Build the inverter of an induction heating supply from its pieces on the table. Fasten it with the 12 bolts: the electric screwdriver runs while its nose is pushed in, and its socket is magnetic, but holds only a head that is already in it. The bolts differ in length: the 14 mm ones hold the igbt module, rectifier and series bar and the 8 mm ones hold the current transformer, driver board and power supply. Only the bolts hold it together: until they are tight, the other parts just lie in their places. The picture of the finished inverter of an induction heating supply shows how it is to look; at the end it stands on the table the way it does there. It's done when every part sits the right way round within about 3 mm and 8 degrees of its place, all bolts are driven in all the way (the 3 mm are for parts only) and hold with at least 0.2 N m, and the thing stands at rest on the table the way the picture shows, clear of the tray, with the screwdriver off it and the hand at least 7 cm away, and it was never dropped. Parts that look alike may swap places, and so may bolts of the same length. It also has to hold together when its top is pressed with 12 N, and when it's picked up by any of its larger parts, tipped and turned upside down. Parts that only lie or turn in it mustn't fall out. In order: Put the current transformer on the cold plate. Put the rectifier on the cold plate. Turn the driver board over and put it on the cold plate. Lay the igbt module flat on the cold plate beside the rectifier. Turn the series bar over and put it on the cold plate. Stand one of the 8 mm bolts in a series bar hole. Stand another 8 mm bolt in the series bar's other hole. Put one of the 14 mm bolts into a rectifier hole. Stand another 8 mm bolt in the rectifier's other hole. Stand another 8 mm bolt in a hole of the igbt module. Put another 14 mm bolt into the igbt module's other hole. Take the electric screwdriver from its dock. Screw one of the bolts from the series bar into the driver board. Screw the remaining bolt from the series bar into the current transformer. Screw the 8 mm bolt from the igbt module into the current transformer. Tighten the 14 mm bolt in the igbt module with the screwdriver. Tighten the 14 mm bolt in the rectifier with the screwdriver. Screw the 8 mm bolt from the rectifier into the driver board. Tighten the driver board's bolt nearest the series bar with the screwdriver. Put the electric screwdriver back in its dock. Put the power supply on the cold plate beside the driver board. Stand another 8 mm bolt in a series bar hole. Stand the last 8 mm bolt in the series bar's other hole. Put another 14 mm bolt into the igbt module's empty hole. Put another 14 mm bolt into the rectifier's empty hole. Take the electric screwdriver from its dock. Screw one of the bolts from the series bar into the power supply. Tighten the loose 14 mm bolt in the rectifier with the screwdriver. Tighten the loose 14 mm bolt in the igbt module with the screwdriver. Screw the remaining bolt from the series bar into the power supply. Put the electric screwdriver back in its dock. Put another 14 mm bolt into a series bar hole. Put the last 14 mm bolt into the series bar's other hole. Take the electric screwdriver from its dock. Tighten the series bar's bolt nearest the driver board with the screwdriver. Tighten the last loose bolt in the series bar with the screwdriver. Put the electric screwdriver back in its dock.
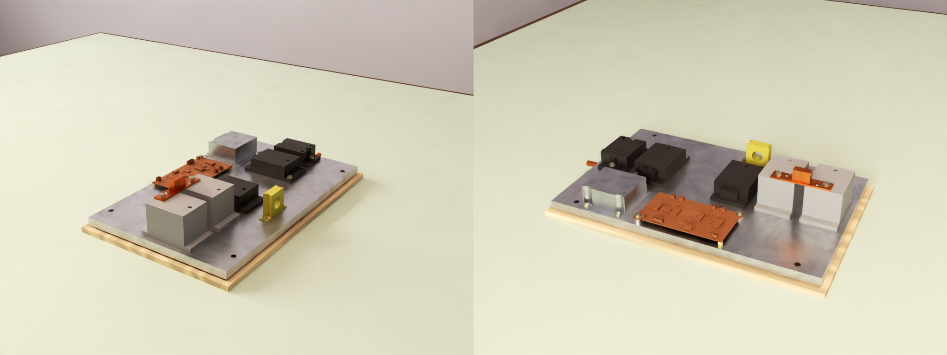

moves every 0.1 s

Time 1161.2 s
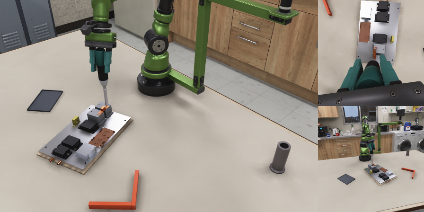C536 R449631485493594466402500520038e513556549

R500502500
R500502500
R500502500
R500503500
hold
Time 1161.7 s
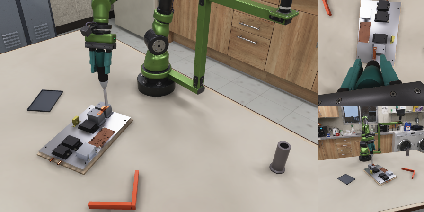C536 R449632485493594466402500520038e513555549

R500503500
R501503500
R501504500
hold
R500503500
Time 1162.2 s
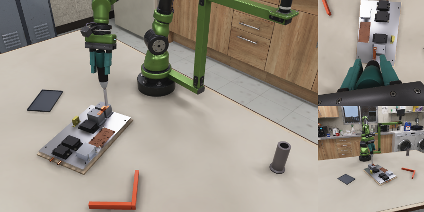C536 R449633485493594466402500520038e513555549

hold
hold
hold
hold
R501503500
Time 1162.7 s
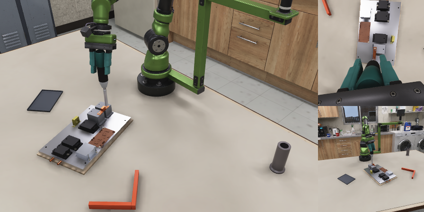C536 R449633485493594466402500520038e513555548

hold
R501504500
hold
R500503500
hold
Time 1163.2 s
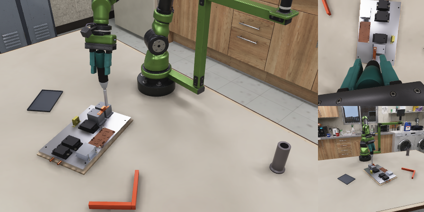C536 R449633485493594467402500520038e512555548

hold
hold
hold
R501503500
hold
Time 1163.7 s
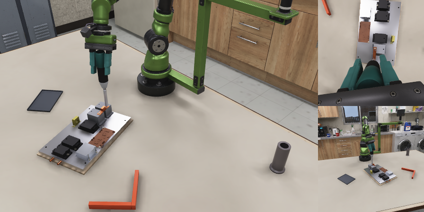C536 R449633485493594466402500520038e512555548

R500503500
R500503500
hold
hold
R501503500
